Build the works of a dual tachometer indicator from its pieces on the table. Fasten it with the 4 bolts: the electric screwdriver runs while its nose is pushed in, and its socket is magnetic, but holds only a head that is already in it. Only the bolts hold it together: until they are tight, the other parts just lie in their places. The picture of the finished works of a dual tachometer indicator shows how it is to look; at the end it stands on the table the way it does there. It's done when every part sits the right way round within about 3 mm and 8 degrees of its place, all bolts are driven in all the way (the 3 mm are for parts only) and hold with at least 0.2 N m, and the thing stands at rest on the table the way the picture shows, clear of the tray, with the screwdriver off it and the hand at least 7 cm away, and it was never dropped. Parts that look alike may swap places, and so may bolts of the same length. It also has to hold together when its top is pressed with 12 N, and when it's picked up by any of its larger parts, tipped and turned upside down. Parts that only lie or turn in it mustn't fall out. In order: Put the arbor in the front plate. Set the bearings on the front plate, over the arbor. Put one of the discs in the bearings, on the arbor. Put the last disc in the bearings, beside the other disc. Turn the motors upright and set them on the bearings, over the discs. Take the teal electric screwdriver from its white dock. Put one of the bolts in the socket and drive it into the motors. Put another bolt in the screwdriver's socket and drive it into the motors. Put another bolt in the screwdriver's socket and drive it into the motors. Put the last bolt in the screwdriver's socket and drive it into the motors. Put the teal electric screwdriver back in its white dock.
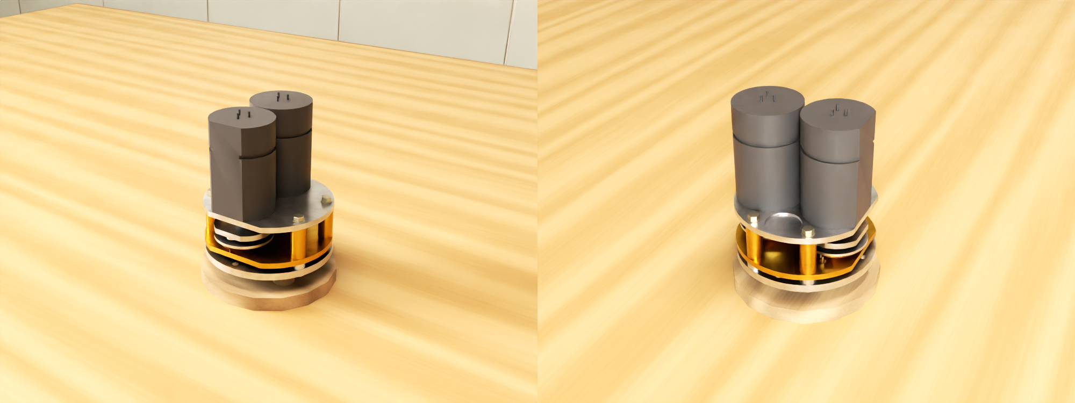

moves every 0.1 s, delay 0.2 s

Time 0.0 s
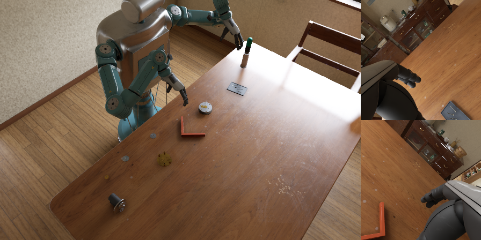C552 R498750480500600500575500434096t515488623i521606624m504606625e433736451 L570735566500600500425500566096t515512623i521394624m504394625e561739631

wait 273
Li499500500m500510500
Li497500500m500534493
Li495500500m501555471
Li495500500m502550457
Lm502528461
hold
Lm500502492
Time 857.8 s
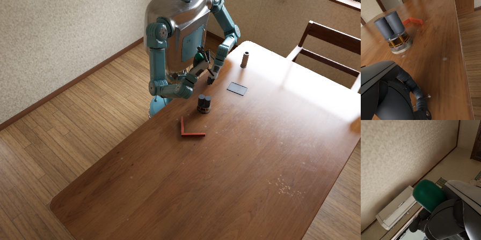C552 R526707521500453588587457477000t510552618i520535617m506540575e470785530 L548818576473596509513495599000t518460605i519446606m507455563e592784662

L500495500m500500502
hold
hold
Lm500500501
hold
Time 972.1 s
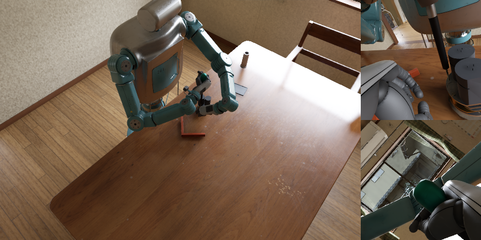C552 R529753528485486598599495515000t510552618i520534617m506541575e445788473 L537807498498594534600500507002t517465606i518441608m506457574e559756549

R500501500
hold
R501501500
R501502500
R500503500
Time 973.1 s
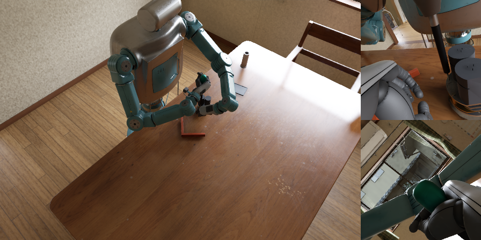C552 R529756528485486598599495515000t510552618i520534617m506541575e445789474 L537807498498594534600500507002t517465606i518441608m506457574e559756549

R500504500
R499503500
R499503500
hold
hold
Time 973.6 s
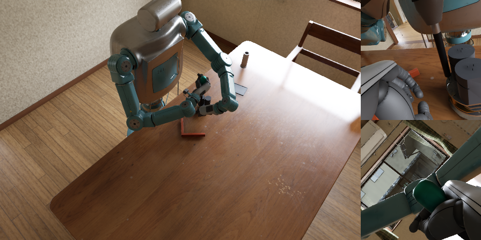C552 R529758528485486598599495515000t510552618i520534617m506541575e444789474 L537807498498594534600500507002t517465606i518441608m506457574e559756549

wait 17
Ri502491494
hold
hold
hold
hold
hold
hold
hold
hold
R500501500i502492495
R500502500
R500504501
R500505501
R500505500
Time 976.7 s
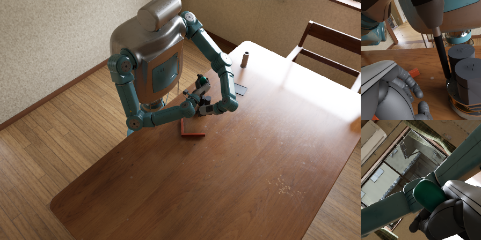C552 R529759528485486598599495515000t510552618i520534617m506541575e444790475 L537807498498594534600500507002t517465606i518441608m506457574e559756549

hold
hold
hold
hold
R501504499
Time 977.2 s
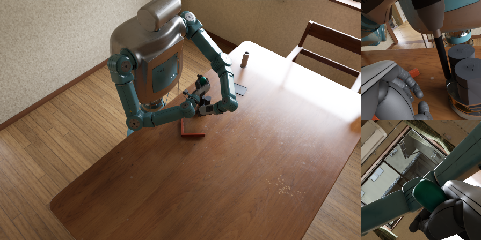C552 R529760528485487598599495515000t510552618i520534617m506541575e444790475 L536807498498594534600500507002t517465606i518441608m506457574e559756549

hold
R500503500
hold
hold
R500504500
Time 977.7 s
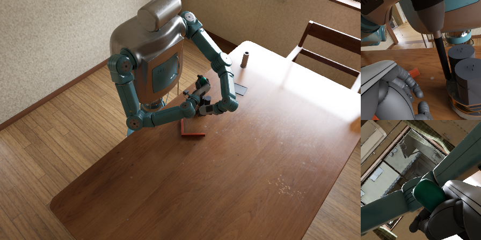C552 R529760528485488598599495515000t510552618i520534617m506541575e444790475 L536807498498594534600500507002t517465606i518441608m506457574e559756549

hold
hold
hold
hold
R501503499
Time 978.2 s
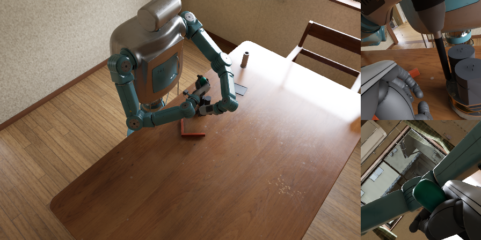C552 R529760528485488598599495515000t510552618i520534617m506541575e444790475 L536807498498594534600500507002t517465606i518441608m506457574e559756549

hold
hold
R500503500
hold
hold
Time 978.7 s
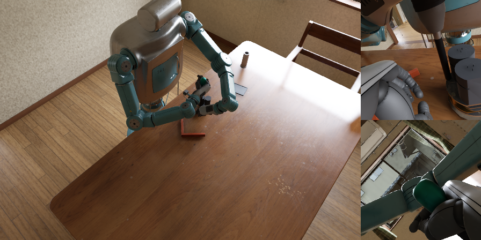C552 R529760528485488598599495515000t510552618i520534617m506541575e444790475 L536807498498594534600500507002t517465606i518441608m506457574e559756549

hold
R500504500
hold
hold
R500503499
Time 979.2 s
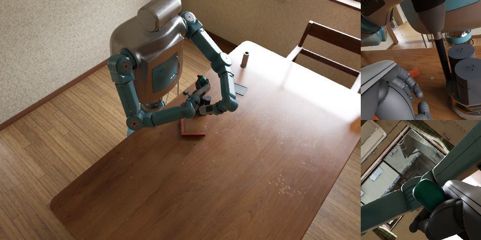C552 R529760528485488598599495515000t510552618i520534617m506541575e444790475 L536807498498594534600500507002t517465606i518441608m506457574e559756549

Ri502491494
R500503500
hold
hold
R500504500
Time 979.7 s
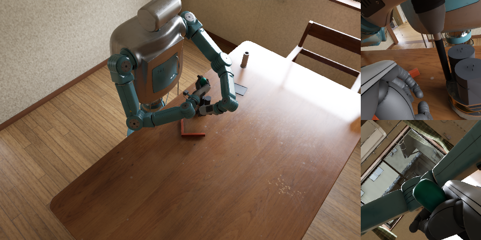C552 R529761528485488598599495515000t510552618i520534617m506541575e444790475 L536807498498594534600500507002t517465606i518441608m506457574e559756549

hold
hold
hold
Ri502492495
hold
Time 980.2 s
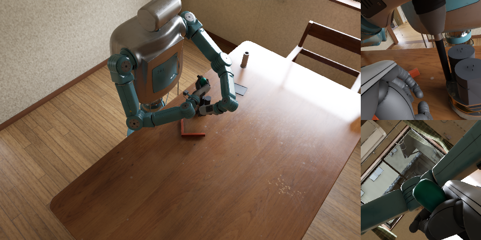C552 R529761528485488598599495515000t510552618i520534617m506541575e444790475 L536807498498594534600500507002t517465606i518441608m506457574e559756549

R500504499
hold
hold
hold
hold
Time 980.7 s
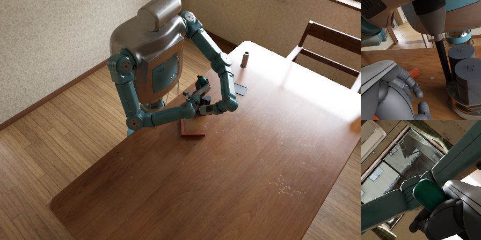C552 R529761528485488598599495515000t510552618i520534617m506541575e444790475 L536807498498594534600500507002t517465606i518441608m506457574e559756549

hold
hold
hold
hold
R500503500
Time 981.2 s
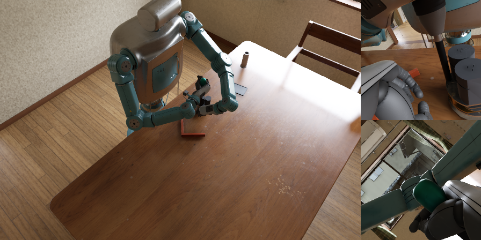C552 R529761528485488598599495515000t510552618i520534617m506541575e444790475 L536807498498594534600500507002t517465606i518441608m506457574e559756549

hold
hold
hold
R500503500
R499504500
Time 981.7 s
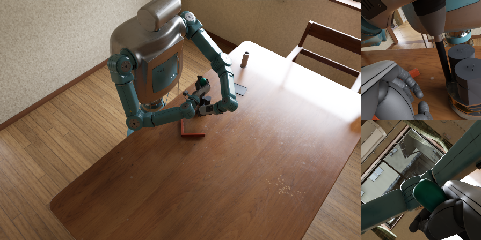C552 R529761528485488598599495515000t510552618i520534617m506541575e443790475 L536807498498594534600500507002t517465606i518441608m506457574e559756549

hold
hold
Ri502491494
hold
R501503500
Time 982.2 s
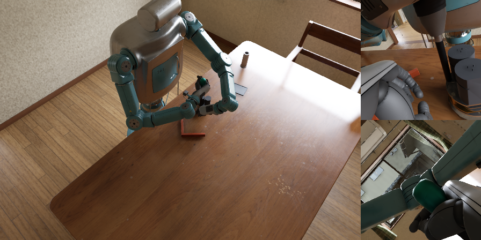C552 R529761528484488598599495515000t510552618i520534617m506541575e443790475 L536807498498594534600500507002t517465606i518441608m506457574e559756549

hold
hold
hold
hold
hold
hold
Ri502492495
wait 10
R500502499
R500501499
hold
hold
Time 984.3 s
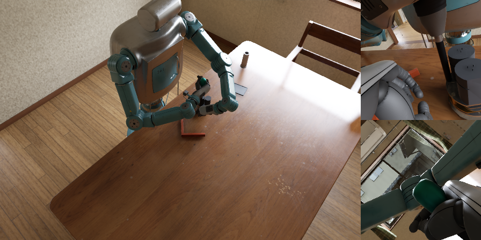C552 R529761528485488598599495515000t510552618i520534617m506541575e443790475 L536807498498594534600500507002t517465606i518441608m506457574e559756549

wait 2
R500503500
R500505500
R500506500
hold
Ri502491494
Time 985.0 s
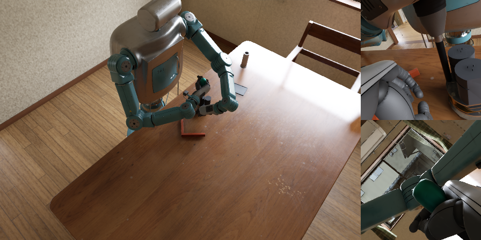C552 R529762528484488598599495515000t510552618i520535617m506540575e444790475 L536807498498594534600500507002t517465606i518441608m506457574e559756549

R500504499
hold
hold
Ri502492495
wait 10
R500503499
R500501499
R501498500
R501494500
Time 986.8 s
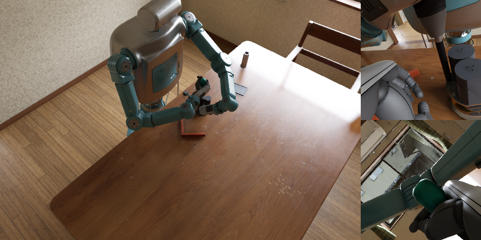C552 R529762528485488598599495515000t510552618i520534617m506541575e443790475 L536807498498594534600500507002t517465606i518441608m506457574e559756549

R500489500
R499481500
R499476501
R500474500
R501474500
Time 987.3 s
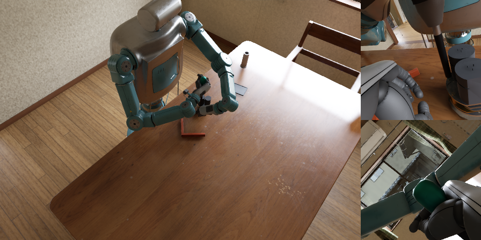C552 R529756528485487598599496515000t510552618i520534617m506541575e445789473 L536807498498594534600500507002t517465606i518441608m506457574e559756549

R501478500e508493490
R500484500
R500491499500500500500
hold
hold
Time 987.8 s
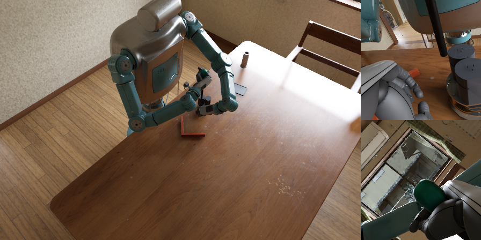C552 R529745528485486598599495515000t510552618i520534617m506541575e448786470 L537807498498594535600500507002t517465606i518441608m506457574e559756549

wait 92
Rt511520489
hold
hold
hold
hold
hold
hold
hold
hold
hold
hold
hold
hold
hold
hold
hold
hold
hold
hold
hold
hold
hold
hold
hold
hold
hold
L501499500
L503497499
L506493498
L510488497500499500500
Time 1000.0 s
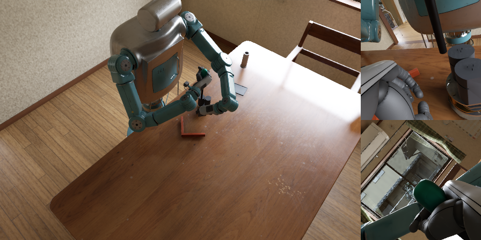C552 R530745528485486598599495515000t510552618i520534617m506541575e448786470 L537807498498594534600500507002t517465606i518441608m506457574e559756549

L515484498500497499500e510485501
L520481501500494499500
L525479504499490498500
L527477508499486498500
L529477511499484497500
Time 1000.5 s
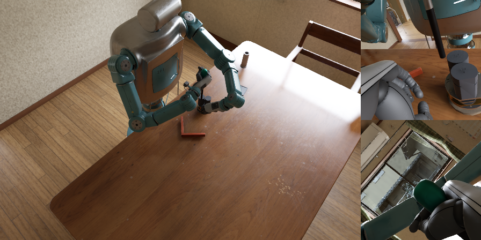C552 R530745528485486598599495515000t510552618i520534617m506541575e448786470 L546798498497594534599498516002t517465606i518441608m506457574e565750552

L529479513498482497500
L527482516498480496500e523492537
L526485519499479496500
L525487522499479497500
L523489524498478497500
